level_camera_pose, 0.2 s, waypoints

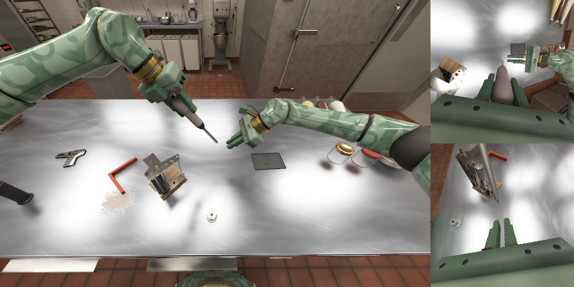R 58 405 384, -69 72 1, -8 -9 99, 10. L -83 236 360, 50 86 11, 85 -47 -23, 34. Base. Head 0 46. Camera 573, 0 72 69, 100 0 0
R514601346431572501492491599010 L479559340550586511585453477034 B500500500 E500500

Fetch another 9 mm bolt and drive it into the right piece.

R525606347440580501485488598010 L477557340549587511586455477024
